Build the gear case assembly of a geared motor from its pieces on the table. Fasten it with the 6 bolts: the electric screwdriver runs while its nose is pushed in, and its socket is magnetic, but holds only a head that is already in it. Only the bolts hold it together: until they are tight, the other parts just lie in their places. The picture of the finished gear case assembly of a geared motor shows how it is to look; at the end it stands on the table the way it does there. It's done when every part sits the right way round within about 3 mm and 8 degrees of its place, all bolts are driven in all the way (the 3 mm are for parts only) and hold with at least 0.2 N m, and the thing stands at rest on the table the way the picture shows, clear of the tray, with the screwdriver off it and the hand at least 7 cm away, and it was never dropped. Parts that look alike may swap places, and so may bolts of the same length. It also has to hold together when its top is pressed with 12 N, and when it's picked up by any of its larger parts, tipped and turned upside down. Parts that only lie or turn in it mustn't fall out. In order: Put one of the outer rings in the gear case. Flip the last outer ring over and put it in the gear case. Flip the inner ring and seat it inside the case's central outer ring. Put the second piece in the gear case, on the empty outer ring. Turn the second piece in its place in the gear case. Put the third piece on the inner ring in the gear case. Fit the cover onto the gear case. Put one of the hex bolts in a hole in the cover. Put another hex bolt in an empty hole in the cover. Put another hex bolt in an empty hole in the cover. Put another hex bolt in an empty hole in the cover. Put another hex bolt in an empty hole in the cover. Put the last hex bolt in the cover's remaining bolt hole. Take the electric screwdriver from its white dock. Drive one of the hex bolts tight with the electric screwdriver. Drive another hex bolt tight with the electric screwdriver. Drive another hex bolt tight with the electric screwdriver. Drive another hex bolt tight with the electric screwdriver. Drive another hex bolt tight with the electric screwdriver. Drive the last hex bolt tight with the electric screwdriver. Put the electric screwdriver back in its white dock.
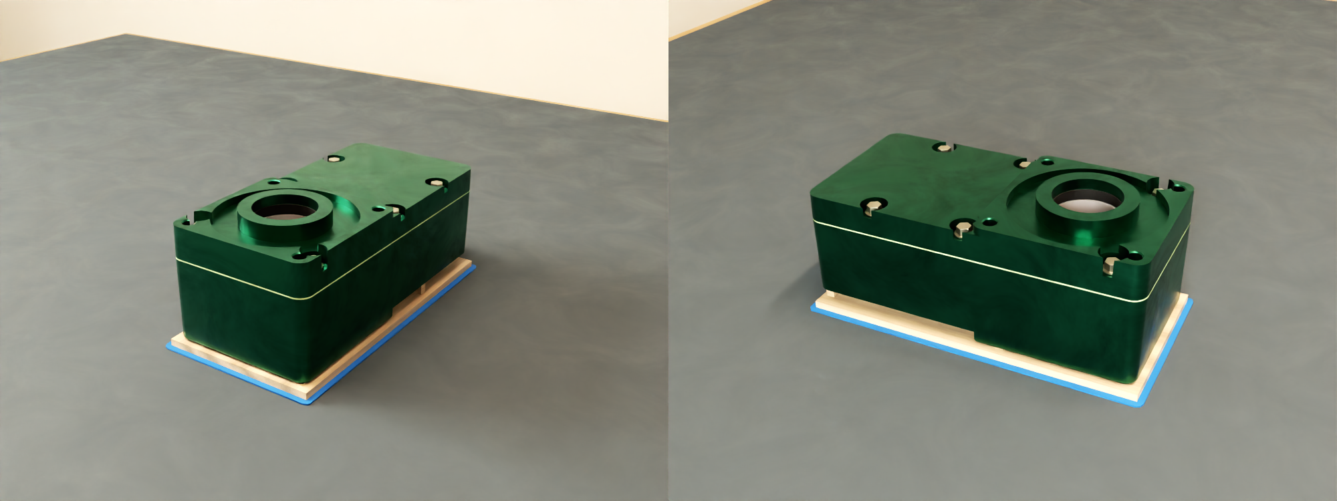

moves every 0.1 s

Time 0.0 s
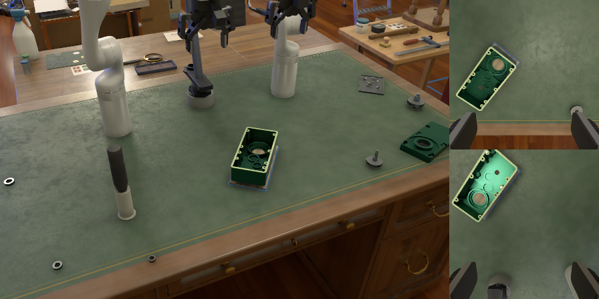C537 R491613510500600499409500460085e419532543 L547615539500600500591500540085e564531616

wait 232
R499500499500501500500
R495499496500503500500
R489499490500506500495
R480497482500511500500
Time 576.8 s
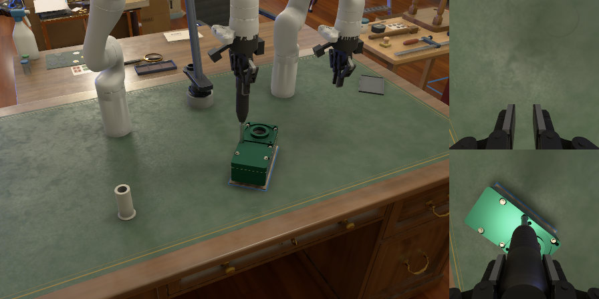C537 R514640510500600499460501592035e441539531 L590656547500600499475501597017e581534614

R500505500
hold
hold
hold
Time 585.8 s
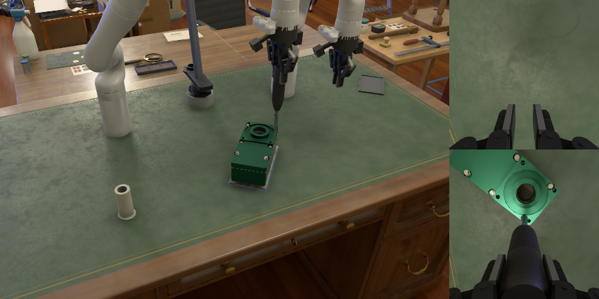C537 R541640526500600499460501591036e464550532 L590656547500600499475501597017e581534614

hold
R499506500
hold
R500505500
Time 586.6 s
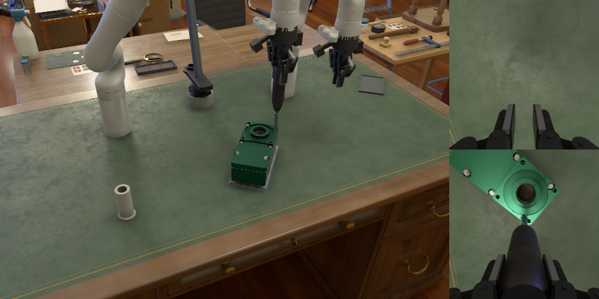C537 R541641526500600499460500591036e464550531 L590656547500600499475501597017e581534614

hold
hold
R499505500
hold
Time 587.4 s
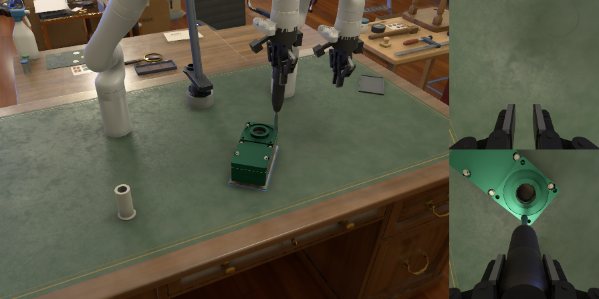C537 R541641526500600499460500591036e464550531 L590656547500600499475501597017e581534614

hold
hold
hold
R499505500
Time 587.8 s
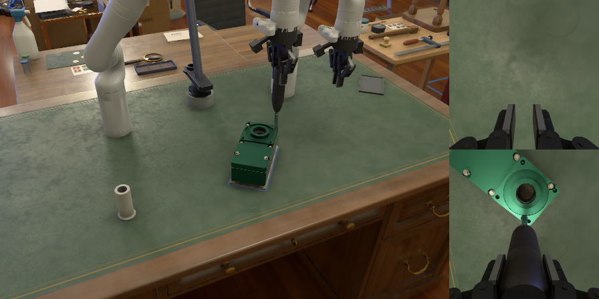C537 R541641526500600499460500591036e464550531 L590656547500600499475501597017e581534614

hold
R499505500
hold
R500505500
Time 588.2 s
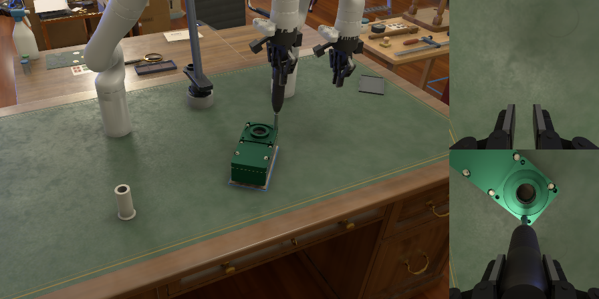C537 R541641526500600499460501591036e463549531 L590656547500600499475501597017e581534614

hold
R499505500
R499505500
R499505500
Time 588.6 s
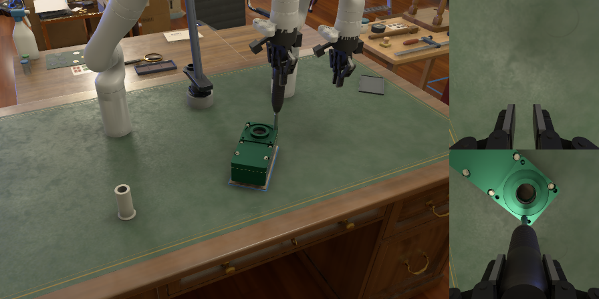C537 R541642526500600499460501591036e463549531 L590656547500600499475501597017e581534614

hold
hold
R499505501
hold
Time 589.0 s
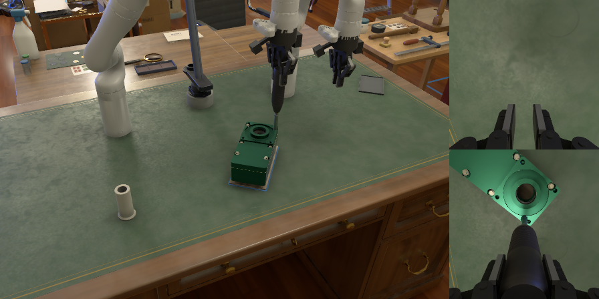C537 R541642526500600499460501592036e463550531 L590656548500600499475501597017e581534614

hold
R499505500
R499505500
hold
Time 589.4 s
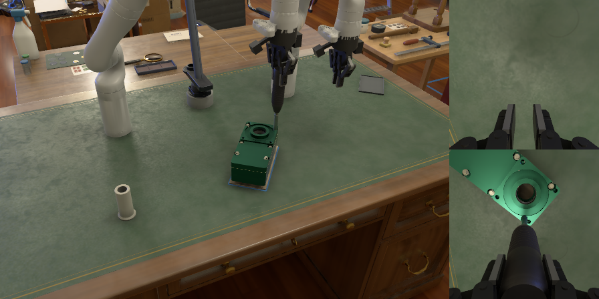C537 R541642526500600499460501591036e463549531 L590656548500600499475501597017e581534614

hold
hold
hold
hold
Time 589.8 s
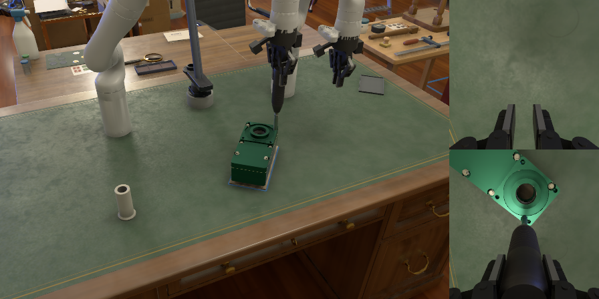C537 R541642526500600499460501591036e463550531 L590656547500600499475501597017e581534614

hold
hold
hold
hold
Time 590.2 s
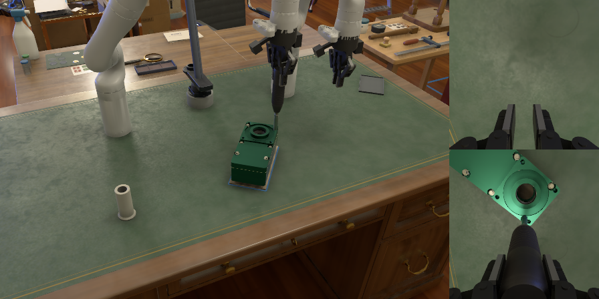C537 R541642526500600499460501591036e463550531 L590656547500600499475501597017e581534614

hold
hold
hold
hold
hold
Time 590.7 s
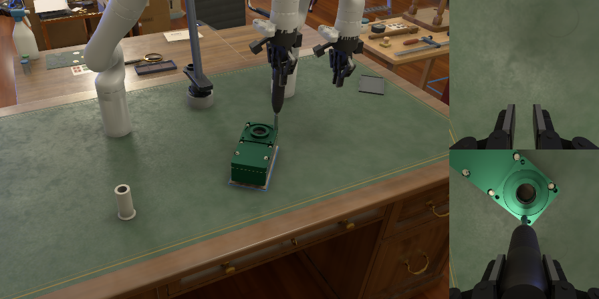C537 R541642526500600499460501591036e463550531 L590656547500600499475501597017e581534614

hold
hold
hold
hold
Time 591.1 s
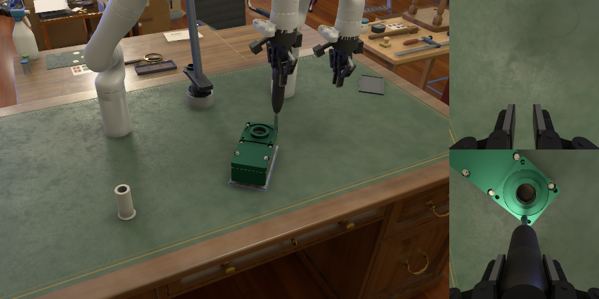C537 R541642526500600499460501591036e463550531 L590656548500600499475501597017e581534614

hold
hold
hold
hold
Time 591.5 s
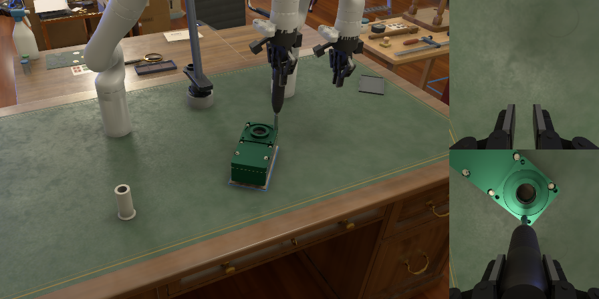C537 R541642526500600499460501591036e463550531 L590656548500600499475501597017e581534614

hold
hold
hold
hold
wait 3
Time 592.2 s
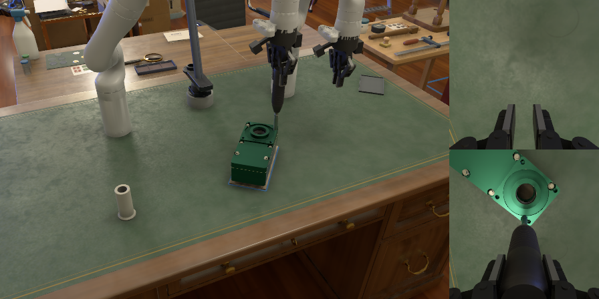C537 R541642526500600499460501592036e463550531 L590656547500600499475501597017e581534614

hold
hold
hold
hold
hold
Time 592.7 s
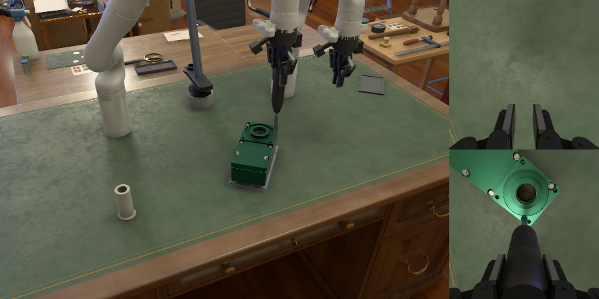C537 R541642526500600499460501591036e463550531 L590656548500600499475501597017e581534614

hold
hold
hold
hold
hold
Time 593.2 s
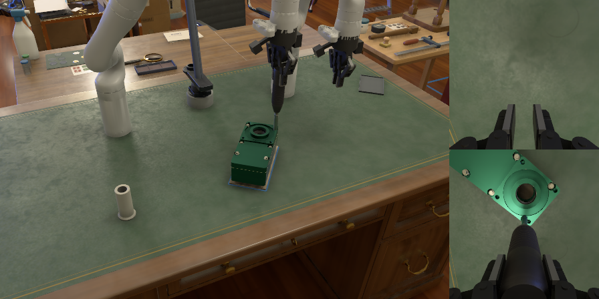C537 R541642526500600499460501591036e463550531 L590656548500600499475501597017e581534614

hold
hold
hold
hold
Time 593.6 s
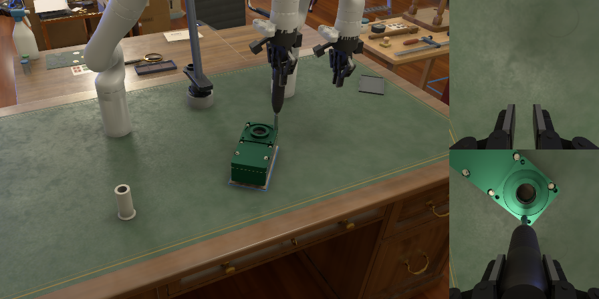C537 R541642526500600499460501591036e463550531 L590656547500600499475501597017e581534614

R499503500
R499497500
R497488498
R492477493
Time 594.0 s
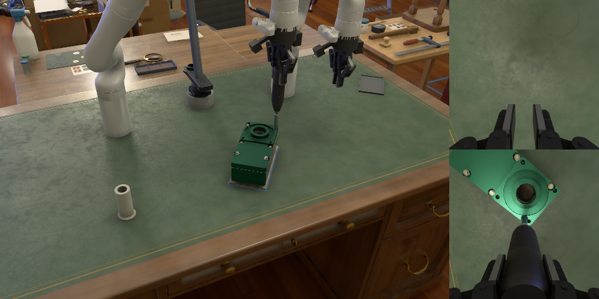C537 R541640526500600500459500591036e463549531 L590656547500600499475501597017e581534614

R482469483
R472477471
R462491463
R460493463
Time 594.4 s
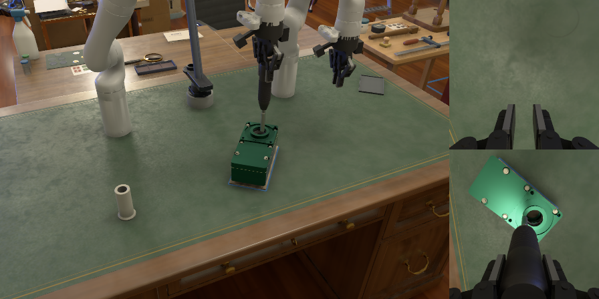C537 R528632513499600500460500591035e453545529 L590656548500600499475501597017e581534614

R461490464
R461492463
R464494464
R471496471
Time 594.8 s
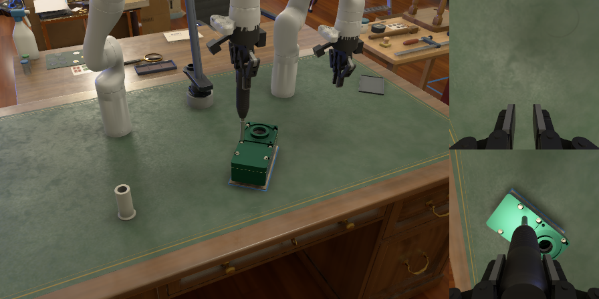C537 R512630498500600499460500591035e441540527 L590656547500600499475501597017e581534614

R480499481
R490503490
R497504497
hold
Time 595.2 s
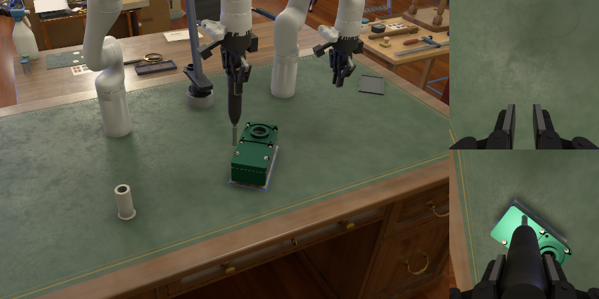C537 R508631495499600499460500591035e438539526 L590656547500600499475501597017e581534614

R500500500
hold
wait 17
R503502502
R506507503
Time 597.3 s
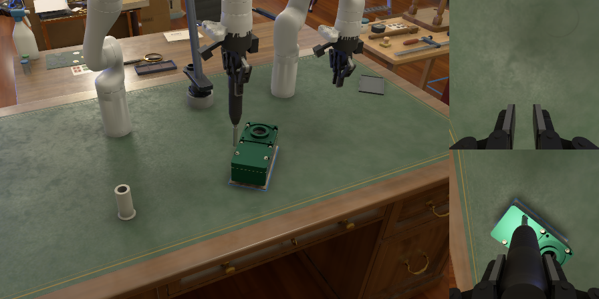C537 R509632495500600499460500592035e438539526 L590656547500600499475501597017e581534614

R507511504500500501500
R505512502
R503510501
R500508500
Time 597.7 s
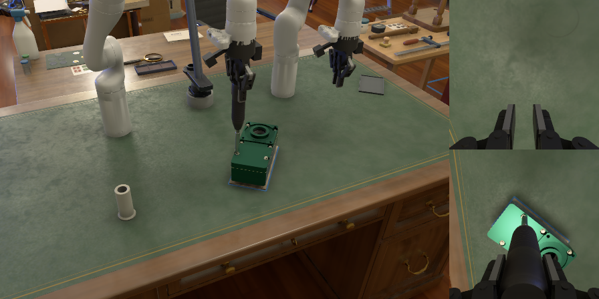C537 R511638496498600499460500592035e441541525 L590656547500600499475501597017e581534614

R500504500
R500502500
R499502500
R498503500
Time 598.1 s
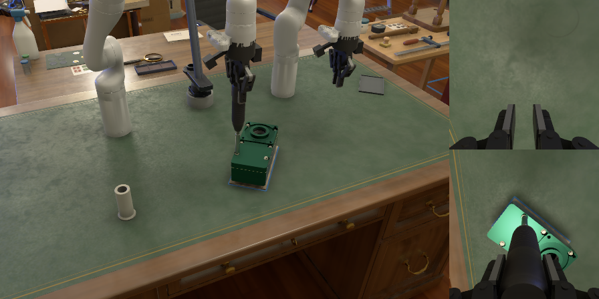C537 R511638496499600499460500592035e441541525 L590656547500600499475501597017e581534614

R498504500
R499504500
R500506501500500500500
R500507501
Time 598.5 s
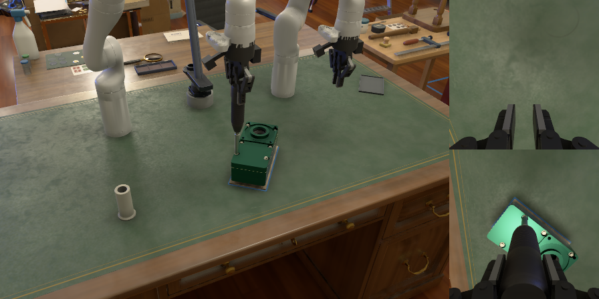C537 R511639496499600498460501592035e440541525 L590656547500600499475501597017e581534614

R500507501
R499508500
hold
R500509501
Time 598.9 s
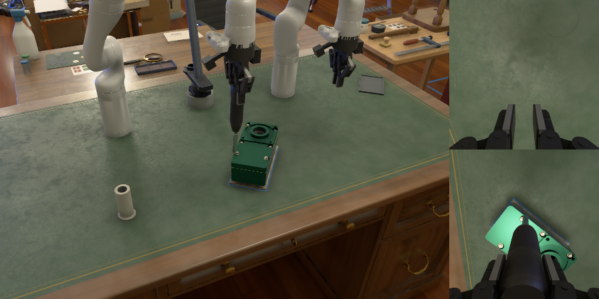C537 R511639497498600500459499591036e441541525 L590656548500600499475501597017e581534614

hold
hold
hold
hold
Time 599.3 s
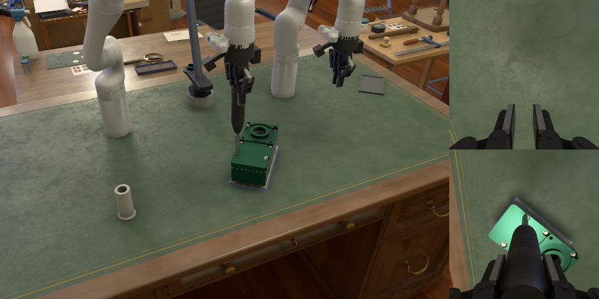C537 R511639496499600498460502592035e440540525 L590656548500600499475501597017e581534614

hold
R499509500
hold
hold
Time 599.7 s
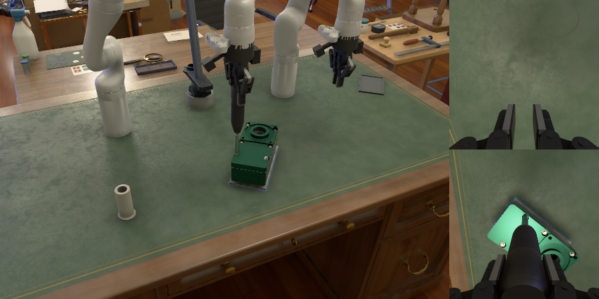C537 R510640495499600499460501592035e440540525 L590656547500600499475501597017e581534614

R499509501e505501502
hold
R499510498
R497510499
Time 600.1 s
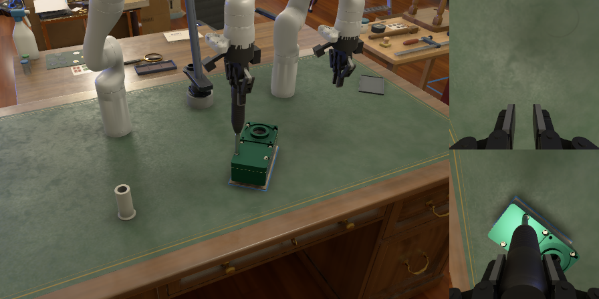C537 R511640495500600498460502592035e440540526 L590656547500600499475501597017e581534614

hold
hold
R501511500
hold
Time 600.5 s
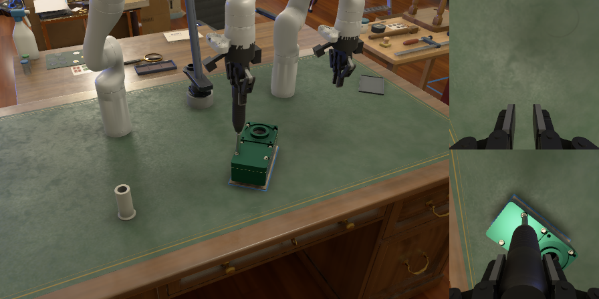C537 R511640496501600499460501591035e441541526 L590656548500600499475501597017e581534614

hold
hold
hold
hold
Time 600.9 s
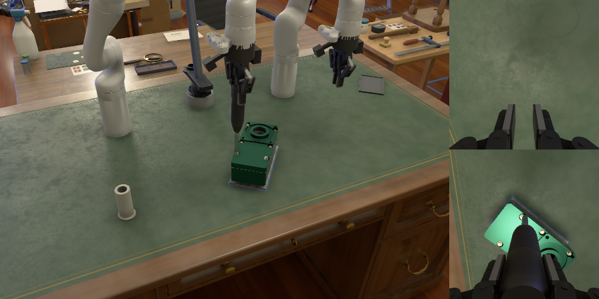C537 R511640497500600500459500591035e441541526 L590656548500600499475501597017e581534614

hold
hold
hold
R499511501
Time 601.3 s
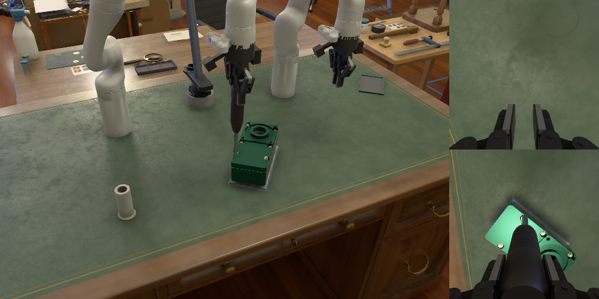C537 R511640497498600500459499591035e441541526 L590656548500600499475501597017e581534614

hold
hold
hold
hold
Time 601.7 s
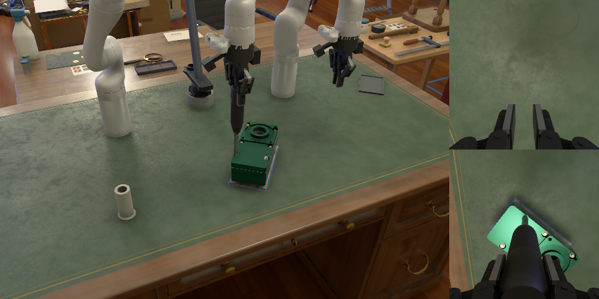C537 R510640496498600499460500591035e441540526 L590656548500600499475501597017e581534614

R500512501
hold
hold
hold
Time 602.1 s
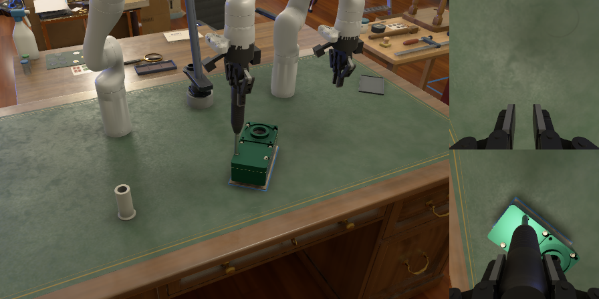C537 R511640496499600498460501592035e441540526 L590656548500600499475501597017e581534614

hold
R499512500
R497513498
hold
